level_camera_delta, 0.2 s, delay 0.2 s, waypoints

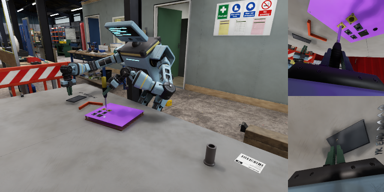R -632 461 1417, 1 100 0, 66 -1 75, 7. L -271 367 1153, -72 69 -2, 2 0 -100, 30. Base. Camera 523, 0 32 95, 100 0 0

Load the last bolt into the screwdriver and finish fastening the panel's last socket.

R500502500500556501502 L500499500500500500470 B500500500
